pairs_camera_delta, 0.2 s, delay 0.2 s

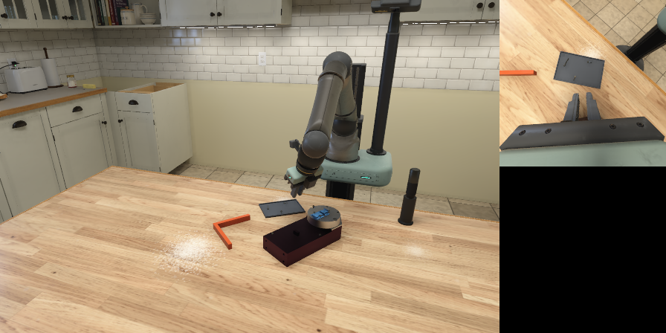R 155 86 1092, -13 66 74, 87 -28 41, 13. Base. Camera 608, -2 -92 -38

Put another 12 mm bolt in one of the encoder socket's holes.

position x=-29 y=+18 z=+52 rotation rx=-19.2 ry=+17.4 rz=+2.8
